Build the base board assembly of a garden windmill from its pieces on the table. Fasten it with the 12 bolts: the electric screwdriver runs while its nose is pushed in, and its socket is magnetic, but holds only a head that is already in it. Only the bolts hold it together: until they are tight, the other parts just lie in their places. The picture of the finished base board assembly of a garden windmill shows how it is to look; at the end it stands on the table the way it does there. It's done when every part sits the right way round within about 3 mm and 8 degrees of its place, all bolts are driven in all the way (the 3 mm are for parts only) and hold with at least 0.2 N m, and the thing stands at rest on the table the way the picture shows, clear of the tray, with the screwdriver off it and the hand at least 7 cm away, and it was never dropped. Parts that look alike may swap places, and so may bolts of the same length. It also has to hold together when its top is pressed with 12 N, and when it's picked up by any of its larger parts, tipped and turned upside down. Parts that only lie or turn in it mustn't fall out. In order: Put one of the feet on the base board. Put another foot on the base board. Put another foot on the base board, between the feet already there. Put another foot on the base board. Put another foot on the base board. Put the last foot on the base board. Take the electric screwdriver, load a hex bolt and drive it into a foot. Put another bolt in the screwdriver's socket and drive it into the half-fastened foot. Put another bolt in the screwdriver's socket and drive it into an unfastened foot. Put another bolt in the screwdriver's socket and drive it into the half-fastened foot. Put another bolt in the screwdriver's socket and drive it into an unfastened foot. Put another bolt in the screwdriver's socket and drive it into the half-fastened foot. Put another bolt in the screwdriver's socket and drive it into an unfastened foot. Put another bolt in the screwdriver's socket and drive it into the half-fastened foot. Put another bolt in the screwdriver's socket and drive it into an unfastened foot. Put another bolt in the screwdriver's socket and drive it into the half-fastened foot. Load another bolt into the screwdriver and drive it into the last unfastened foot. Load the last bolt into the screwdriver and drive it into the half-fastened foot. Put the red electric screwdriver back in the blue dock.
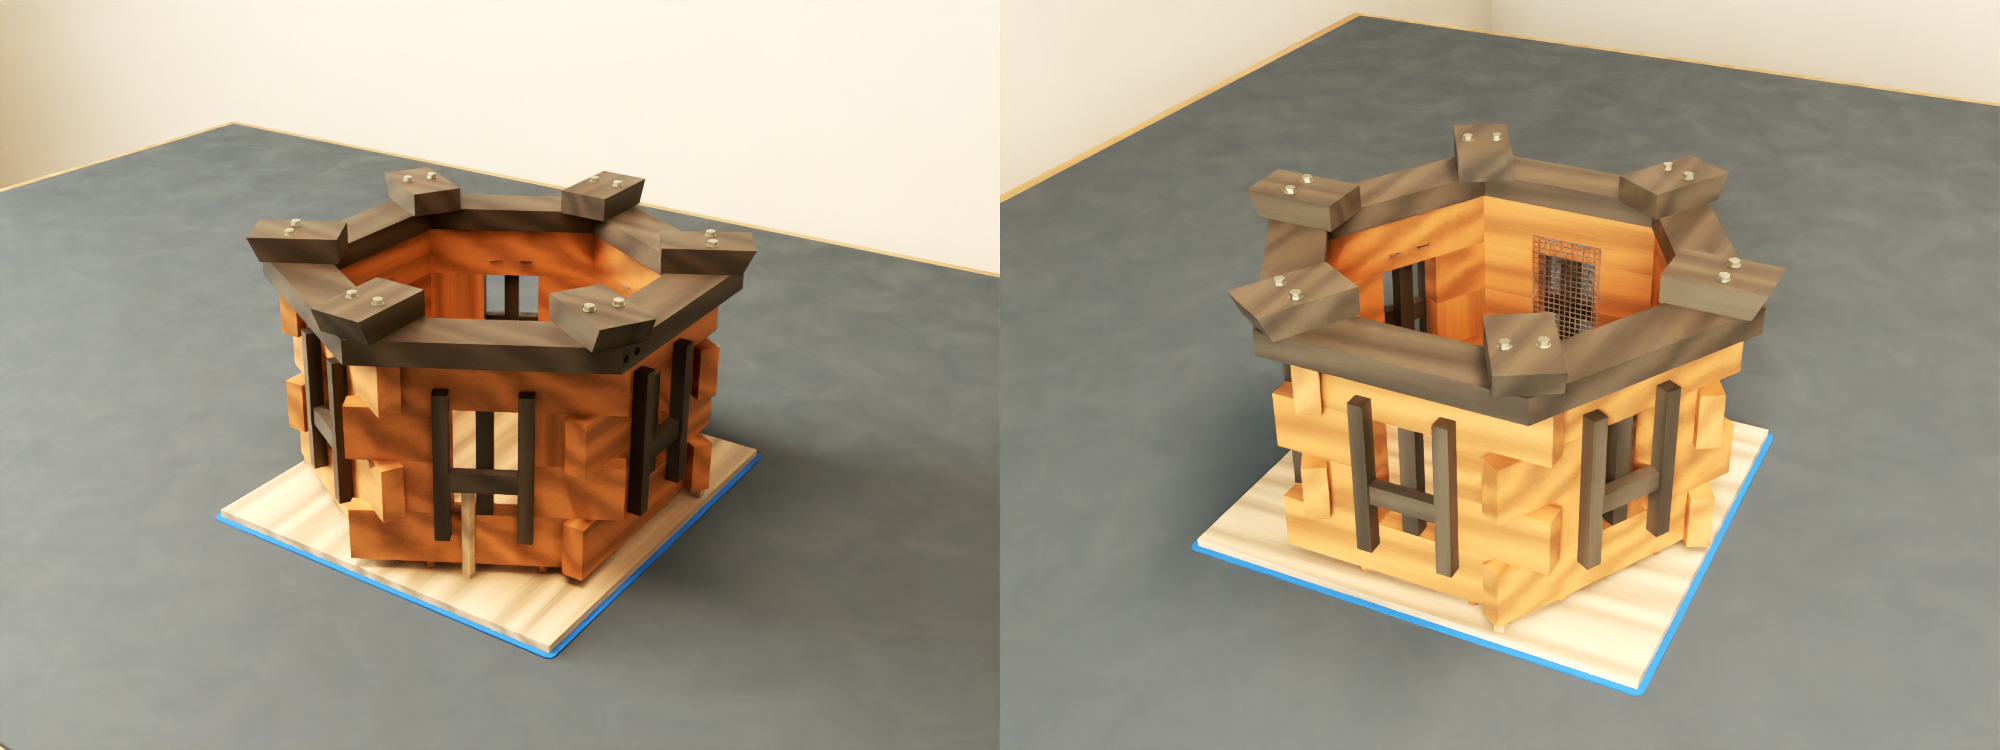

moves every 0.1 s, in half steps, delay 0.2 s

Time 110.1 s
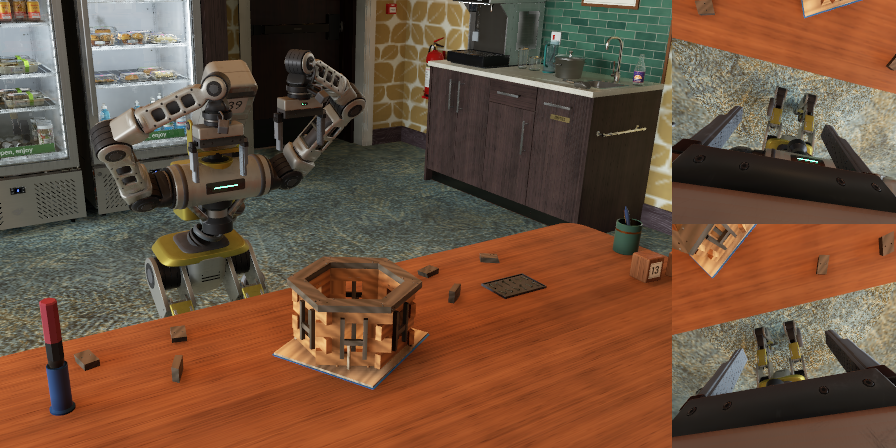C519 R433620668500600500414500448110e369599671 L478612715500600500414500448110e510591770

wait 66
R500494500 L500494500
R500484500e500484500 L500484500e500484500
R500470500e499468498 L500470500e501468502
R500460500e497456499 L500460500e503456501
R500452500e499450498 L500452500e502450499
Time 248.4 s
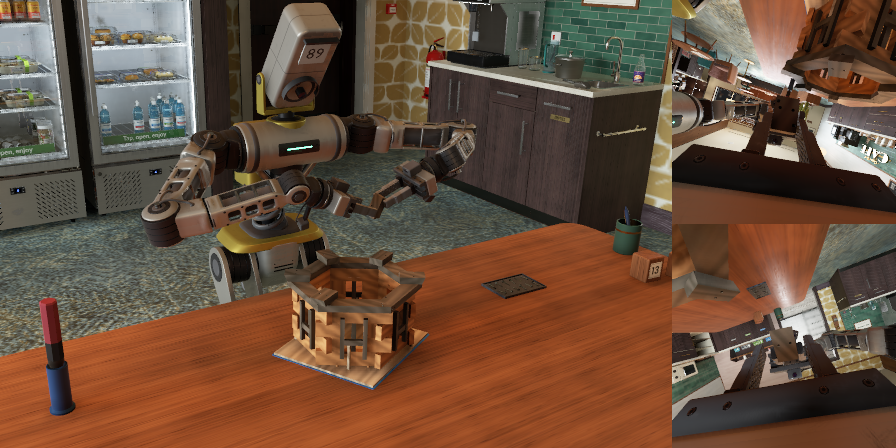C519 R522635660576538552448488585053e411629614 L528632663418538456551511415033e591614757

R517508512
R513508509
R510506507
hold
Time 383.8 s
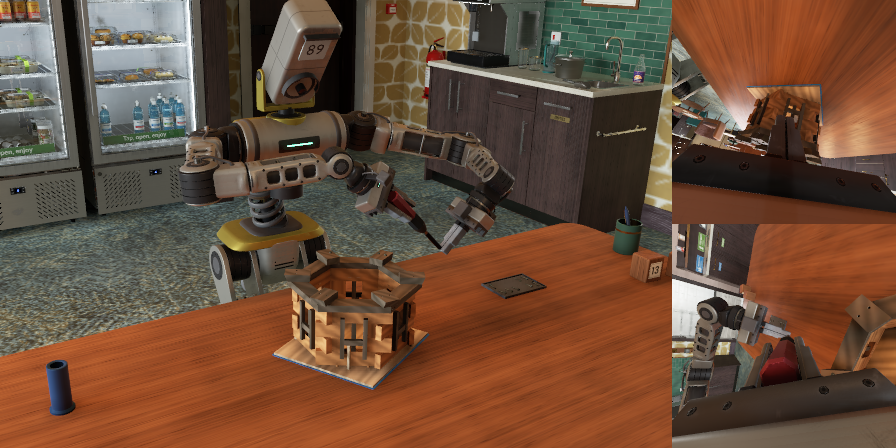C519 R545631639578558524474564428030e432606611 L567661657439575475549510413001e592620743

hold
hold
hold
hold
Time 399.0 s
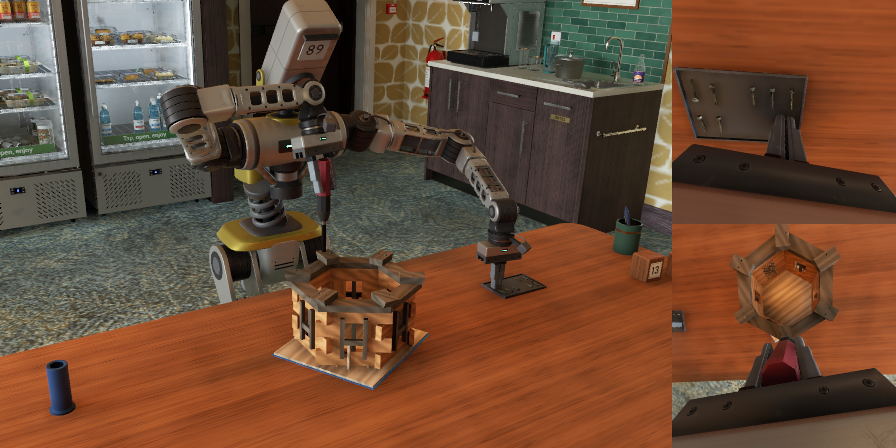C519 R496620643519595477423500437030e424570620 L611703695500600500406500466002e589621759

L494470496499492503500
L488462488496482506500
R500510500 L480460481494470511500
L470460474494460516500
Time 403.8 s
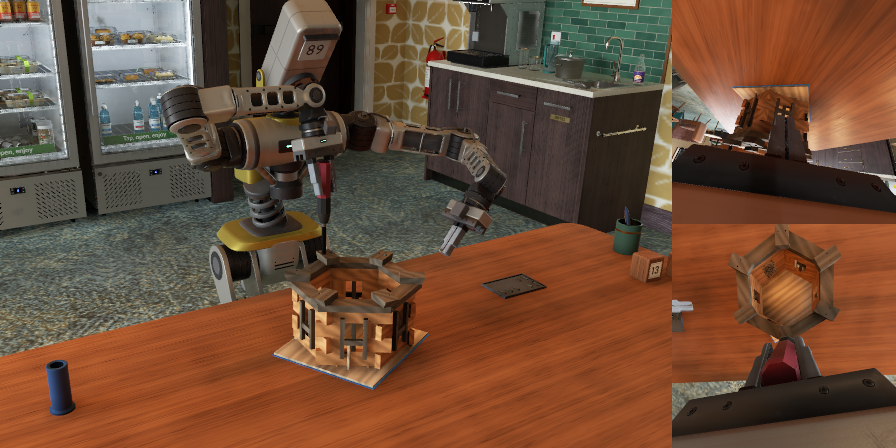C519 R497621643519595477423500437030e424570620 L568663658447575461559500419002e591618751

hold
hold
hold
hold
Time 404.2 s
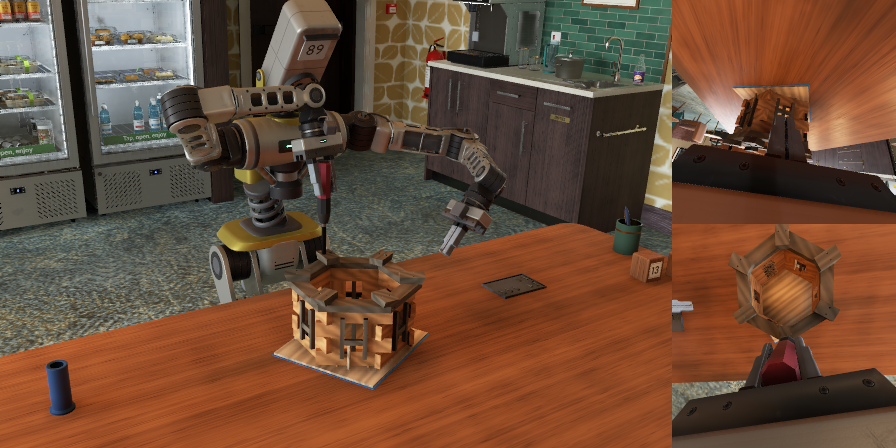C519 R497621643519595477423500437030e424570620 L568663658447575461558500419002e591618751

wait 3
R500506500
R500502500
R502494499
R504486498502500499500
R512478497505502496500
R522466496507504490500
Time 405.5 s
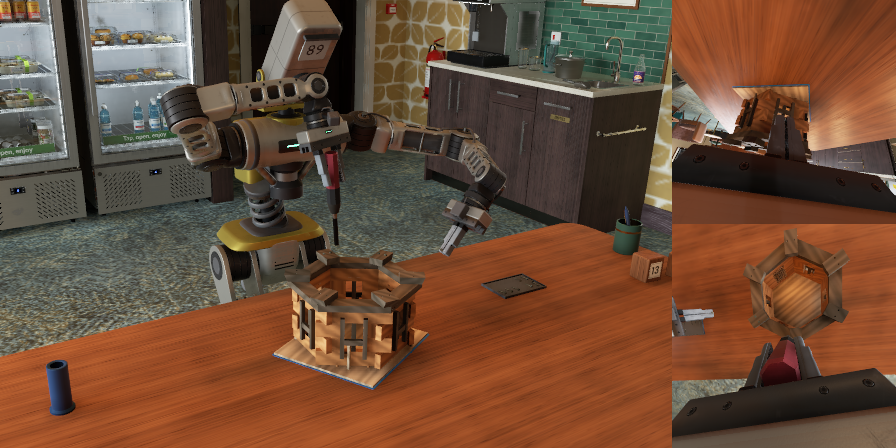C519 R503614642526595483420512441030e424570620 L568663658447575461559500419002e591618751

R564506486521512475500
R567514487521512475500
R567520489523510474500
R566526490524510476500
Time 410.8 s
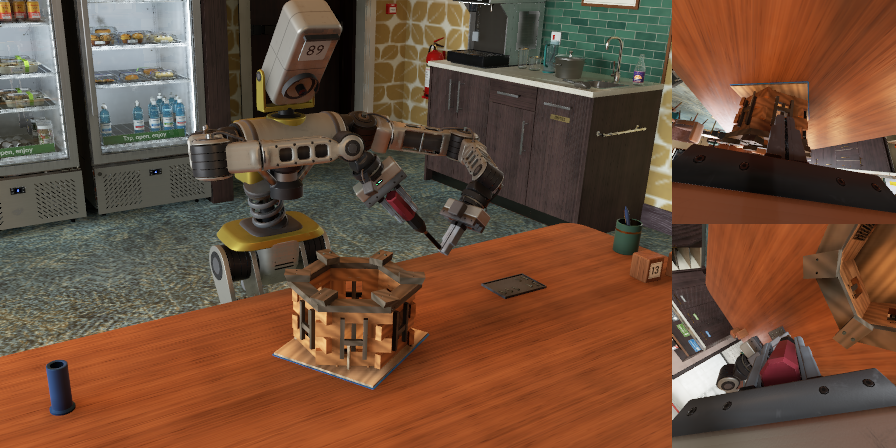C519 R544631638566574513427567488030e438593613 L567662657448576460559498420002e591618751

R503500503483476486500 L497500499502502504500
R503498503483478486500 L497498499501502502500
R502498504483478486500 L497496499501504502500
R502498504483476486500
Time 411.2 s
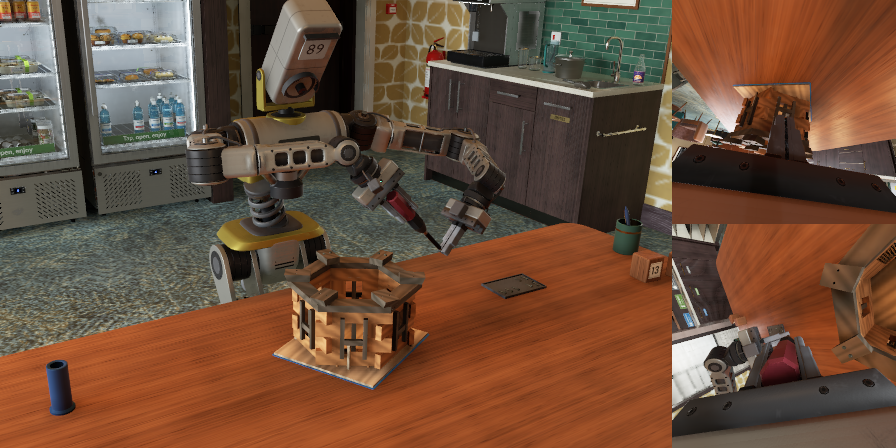C519 R544631638570570515438570466030e436595612 L567662657446576462558501419002e591618750

R503498503482476484500 L499498498501502502500
R503498503482476484500 L499498498502502504500
R502498504483476486500 L497498499502504504500
R502498504483478486500
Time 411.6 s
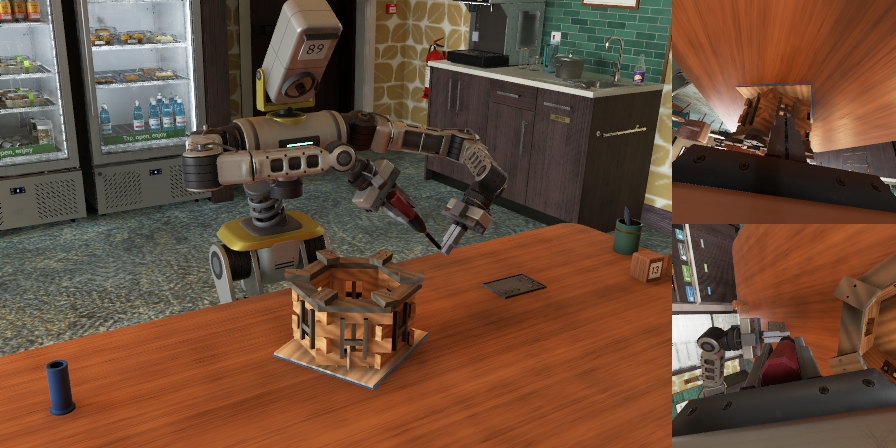C519 R544631638575564518453570446030e434599611 L567662657445576464556502417002e592618749

R501498502483478486500 L497498499503502501500
R501498502483476486500 L497498499503504503500
R503498503483478486500
R503498503490486492500
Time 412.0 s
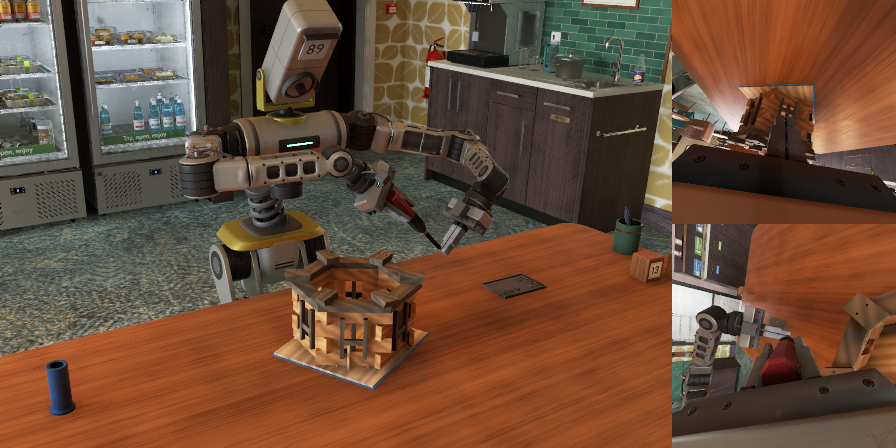C519 R544630639577559522471565429030e432602611 L567662657444576467555504416002e592619747

R501500502
hold
R501500502 L497498499
hold
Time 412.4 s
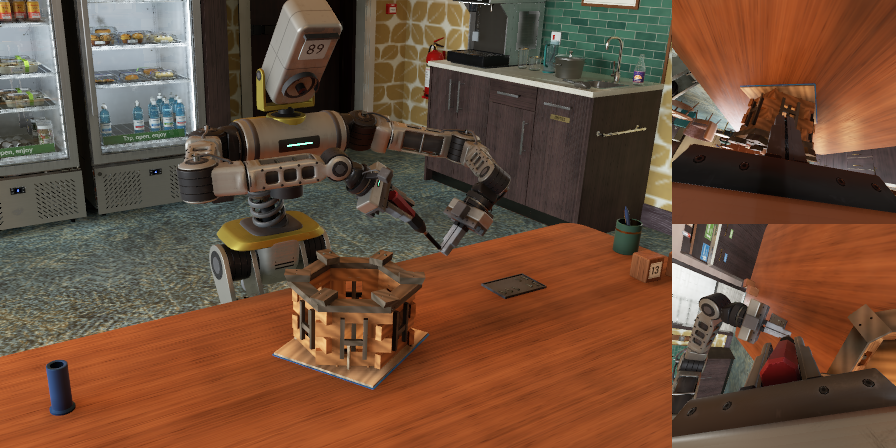C519 R545630639578557525480561423030e431604610 L567662657443575468554505416002e592619746

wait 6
L500500500
L503504503
R501500502503502501500 L507508506
R500498500510512507500
R499498498516520510500
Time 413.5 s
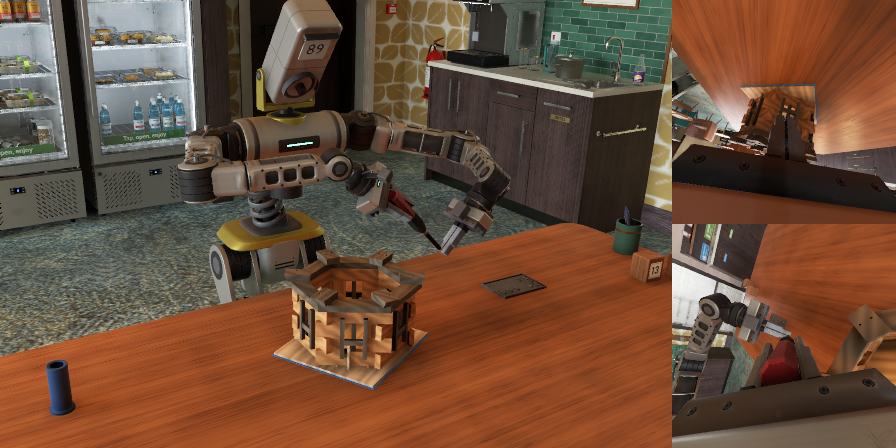C519 R545630639578557525480561423030e431604610 L567662657442575468554505416002e592619746

R499498498518522511500e505476502
R499500498519524513500
R499498498519524513500
R499500498519522513500
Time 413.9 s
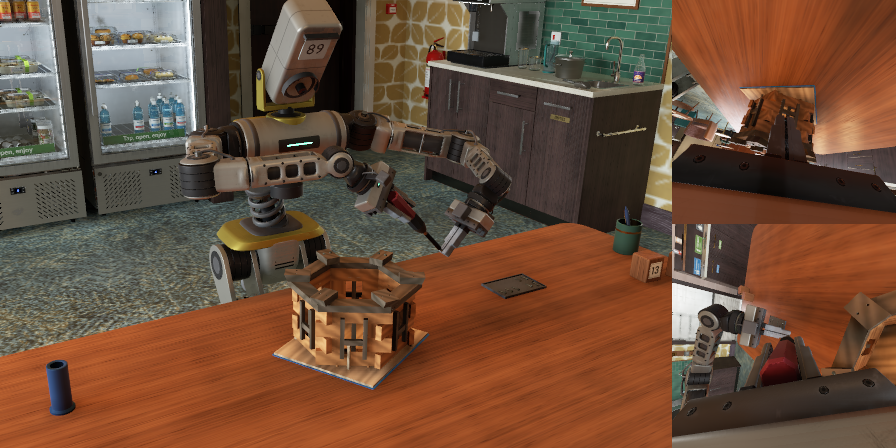C519 R545631639577560521467566433030e432601611 L568663658442575468554505416002e592619747

R498500496519522513500
R497500499519522513500
R497500499518524511500
R497500499518524511500
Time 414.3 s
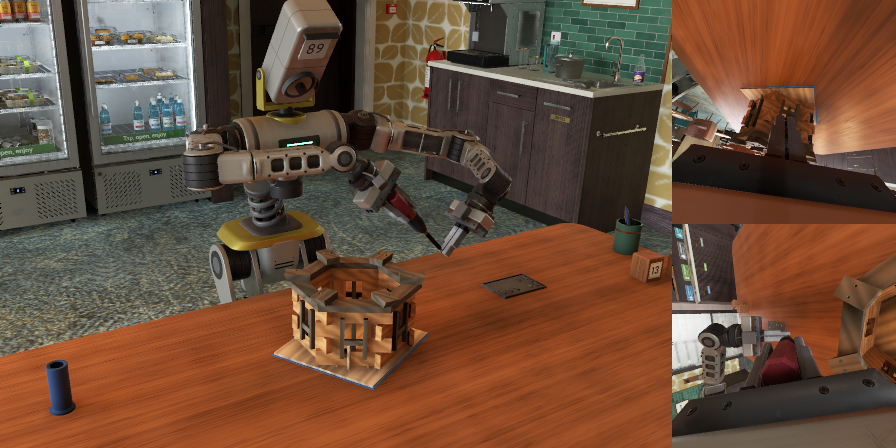C519 R545631638574566517449570451030e434598611 L568663658442575468554505416002e592619747

R498500501519522513500
R500498500517520512500
hold
hold
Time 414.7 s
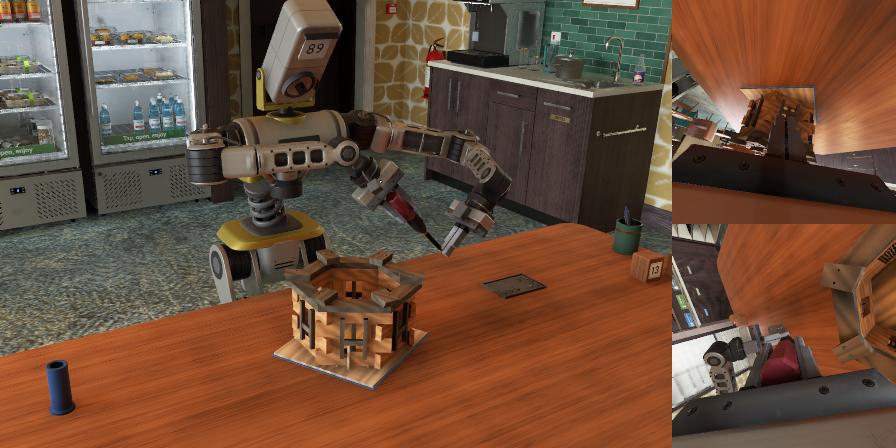C519 R544631638570570514435570471030e436595612 L568663658442575468554505416002e592619747

hold
hold
hold
hold
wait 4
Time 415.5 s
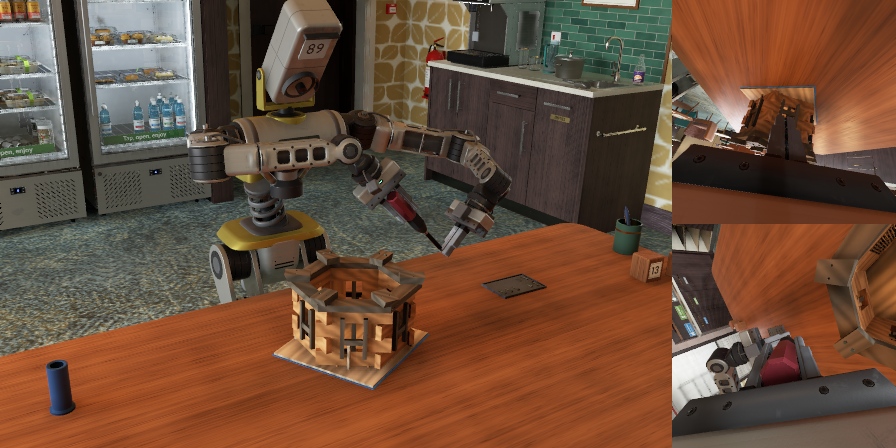C519 R544631638568572513432569477030e437594612 L568663658442575468554505416002e592619747

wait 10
L498498501
hold
L497496499
R498498501503502501500 L497496497
R498500501509508505500 L497496497
R497500499513518509500 L498496496499498498500
R497498499517522512500 L498498496497498499500
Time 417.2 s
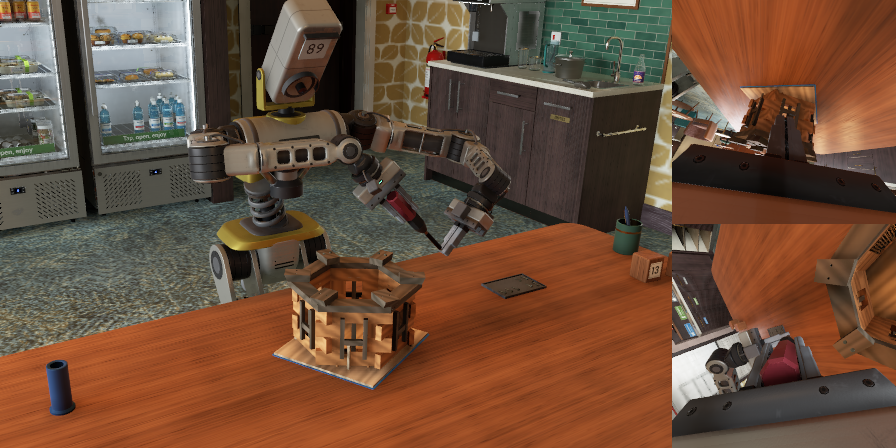C519 R544632638568572514431569478030e437594612 L567663657442575468554505416002e592619747

R498500501519522513500 L496498500497498499500
R499500503519522513500 L496498502497498499500
R498500501519524513500 L496496502497498499500
R498500501519524513500 L498496501497496499500
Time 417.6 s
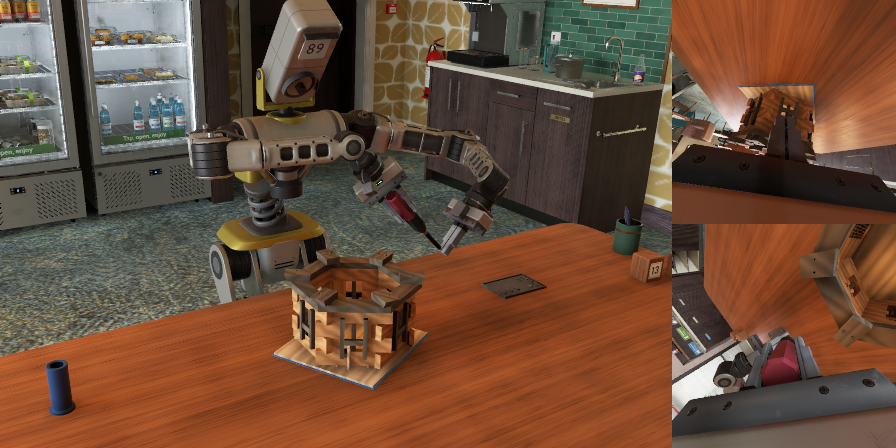C519 R544632638563576513423564497030e439593613 L567662657444576466555504417002e592619747

R498502501517522512500 L502496499
R501500502505506502500
R503500501492488493500e496498500 L499500498
R503498501483478488500 L497500497501502502500
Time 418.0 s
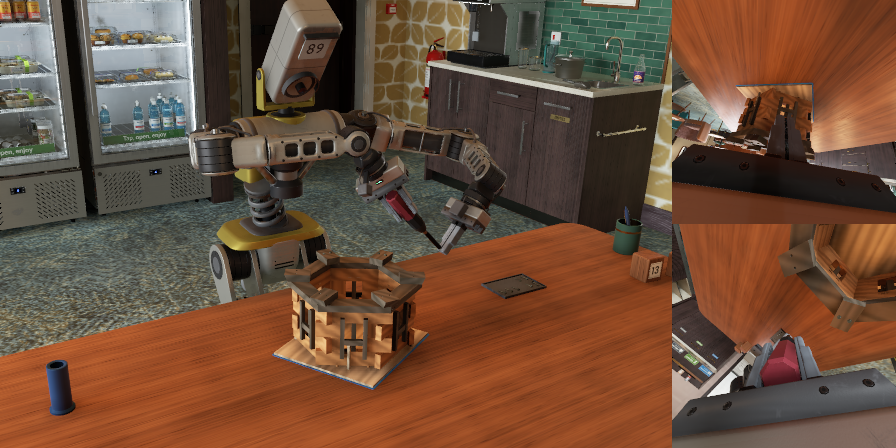C519 R543632638557581513419555519030e441591614 L567662657445576464557502418002e591618749

R503498501482476484500 L497498499501504502500
R503498501482476484500 L498498501501504502500
R503500501483478486500 L497498499502504504500
R503498501483478486500
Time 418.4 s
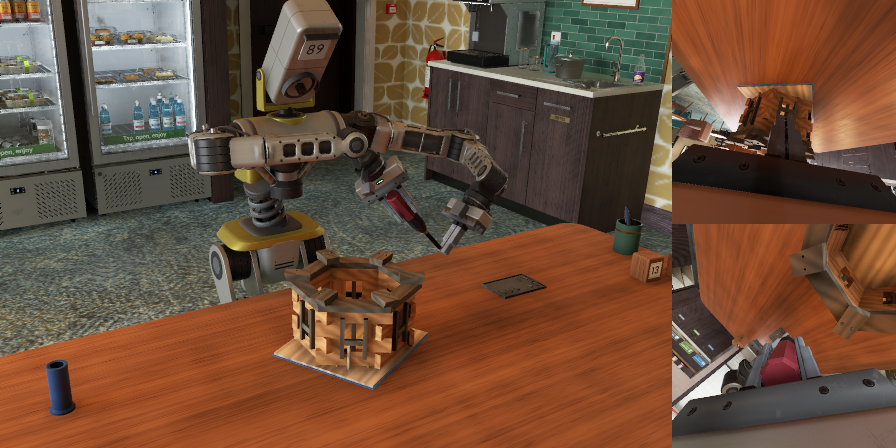C519 R543632638562578513422562503030e440591613 L567662657445576465556503417002e592619748

R503498501483476486500 L497498499501502502500
R503498503480476485500 L497498499503504501500
R502498504480476485500 L497498499503504503500
R501498502483476486500
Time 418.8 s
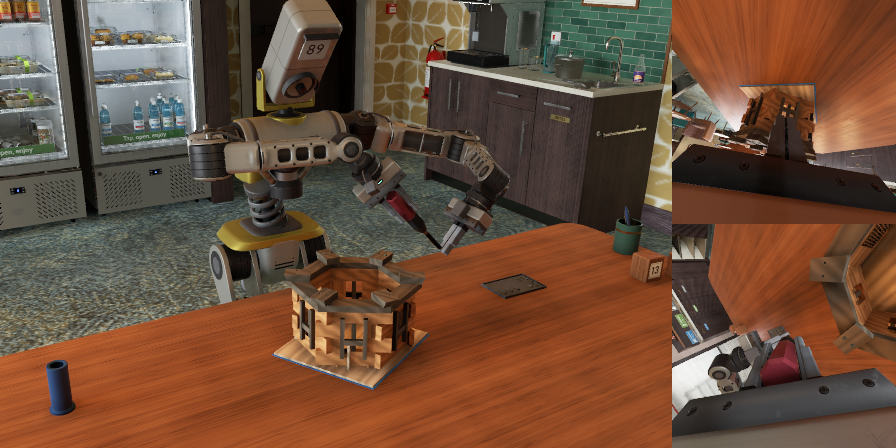C519 R544631638567573513430568480030e437594612 L567662657443575467554505416002e592619747

R503500501483478486500 L497498499501502502500
R503500503483478486500 L500498500501504502500
R502498504483476486500 L497498499502504504500
R502498504483476486500 L497498499
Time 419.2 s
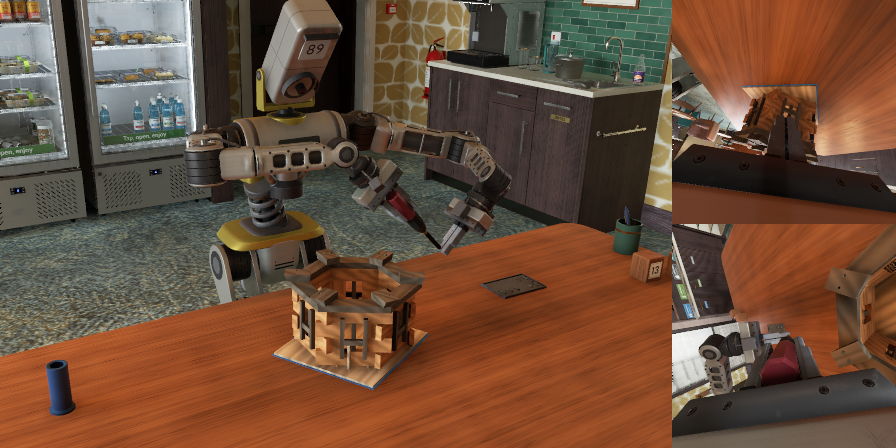C519 R544631638572568515443571459030e435597612 L567662657442575470552507415002e592619745

R502498504483478486500 L497498499501502502500
R502498504483478486500 L500498500501504502500
R502498504482476484500 L499498498502504504500
R501498502483476486500
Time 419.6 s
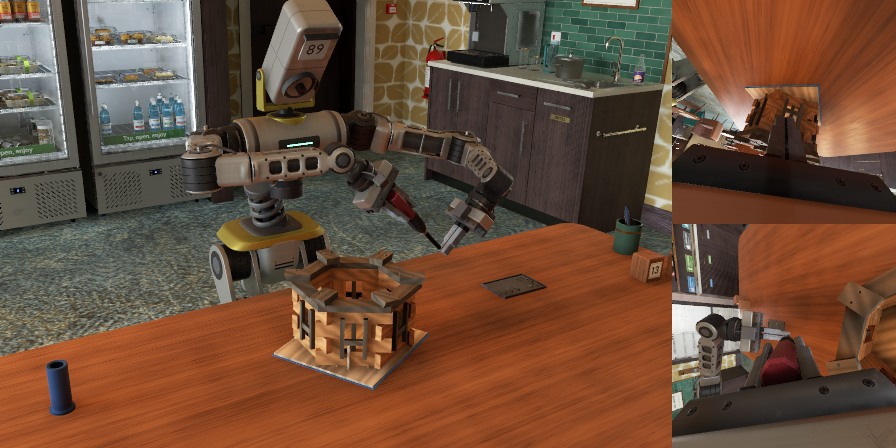C519 R544631638576563519459568440030e433600611 L567662657440575472550509414002e592619744

R501498502483478486500 L497498499503502501500
R502500504489484490500
hold
hold
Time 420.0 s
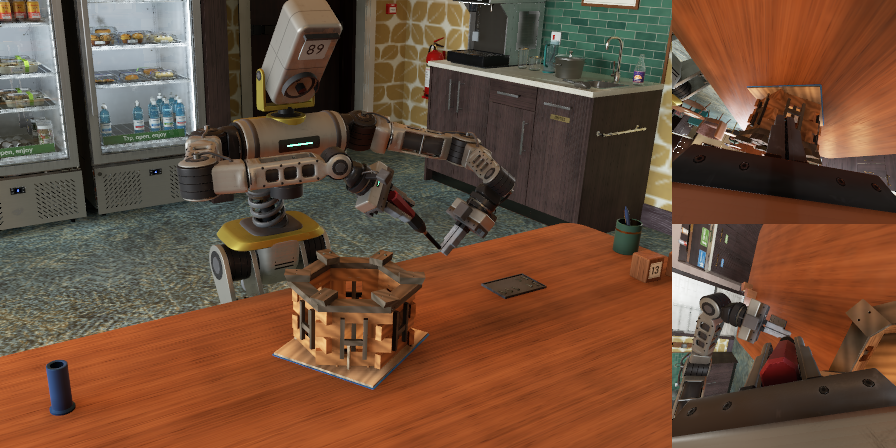C519 R544630639578557524478562425030e431604610 L567662657439575475549511413002e592620742

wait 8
L500498500
L503502503
R501500502503502501500 L506508504
R500498500508510507500 L506508504
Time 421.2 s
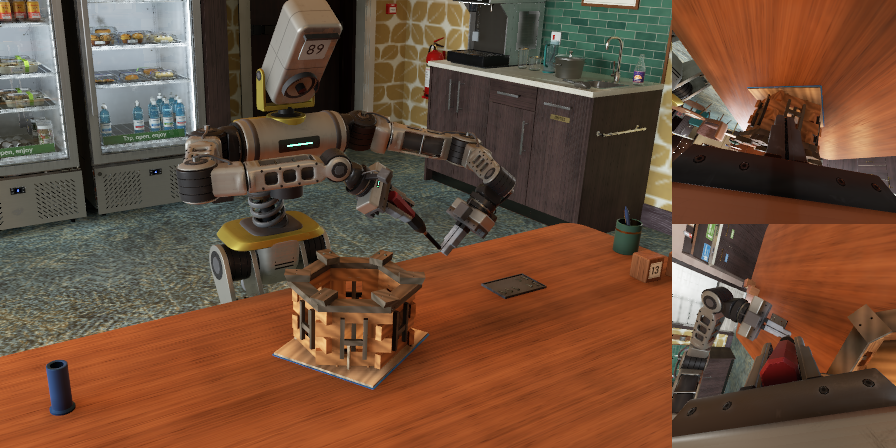C519 R545630639579557525481561423030e431605610 L567662657439575476548511413002e592620742

R499496498514518511500
R499498498518522511500 L501500502500500500500
R499500498519524513500e505476502
R499500498519524513500
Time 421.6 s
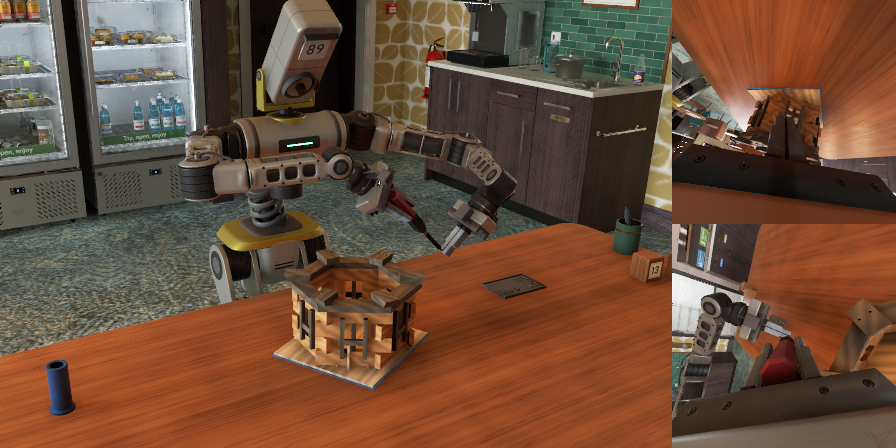C519 R545630639577559523472564428030e432603611 L568663658438575475548511413002e591620743

R497500499519524513500
R497500499519522513500
R499498498519522513500
R499498498519522513500
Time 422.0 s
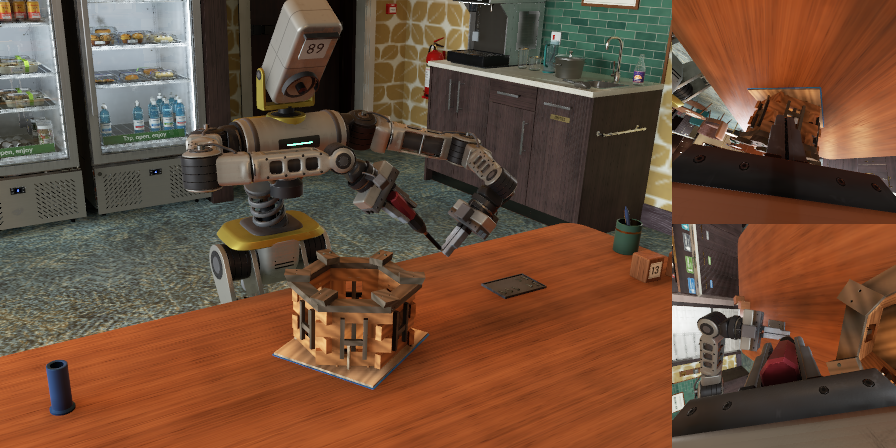C519 R544631638575564518454570445030e433599611 L568663658438575475548511413002e591620743

R497500499517522512500
R497500499517524512500
R498500501518522511500
R500500500512512508500
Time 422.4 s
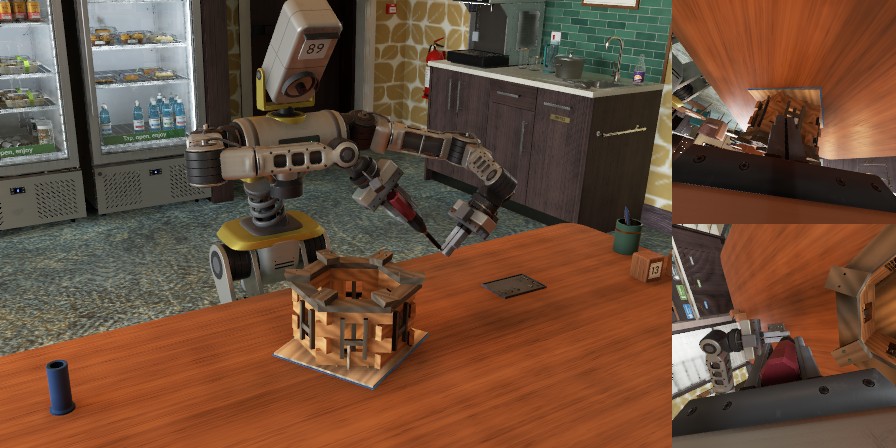C519 R544631638571569515439570464030e436596612 L568663658438575475548511413002e591620743

R500498500
hold
hold
hold
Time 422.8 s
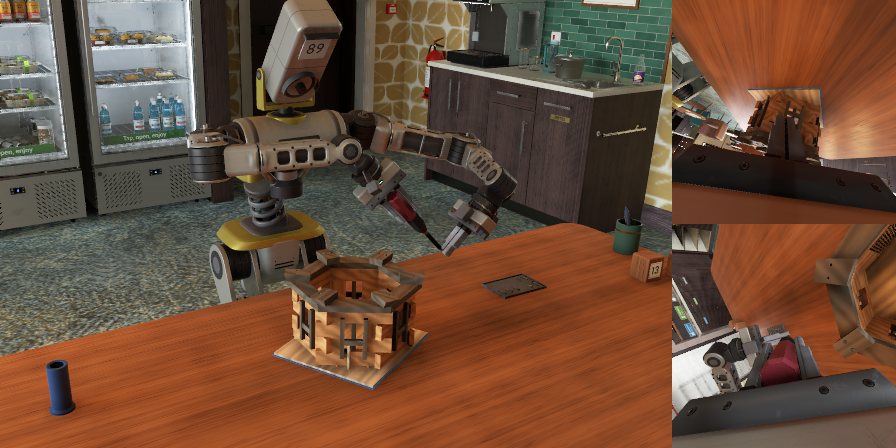C519 R544632638568572514431569477030e437595612 L568663658438575475548511413002e591620743

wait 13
L498500501
L496498500
L497496497
R500498500500502500500 L497496497
R499498498506508504500 L497496497
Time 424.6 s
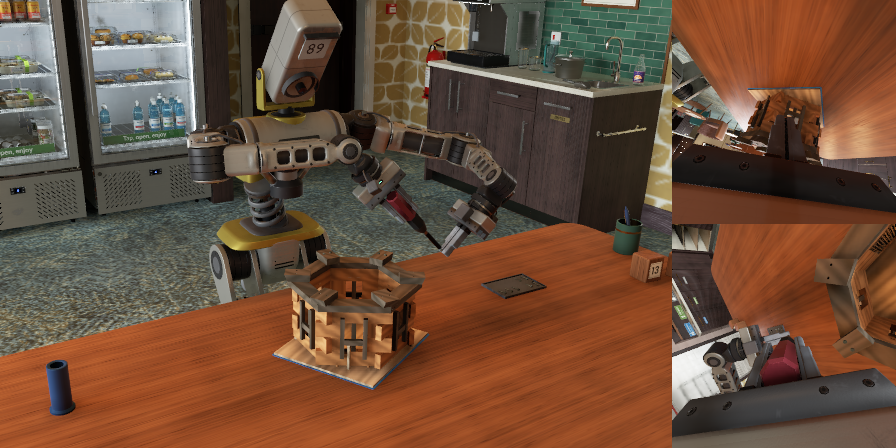C519 R544631638568572514431569477030e437595612 L568663658438575475548511413002e591620743

R498500501513516509500 L498496496497498499500
R498498501518522511500 L498498496
R499500503519524513500 L496500500497498499500
R498500501519522513500 L495498503497496499500
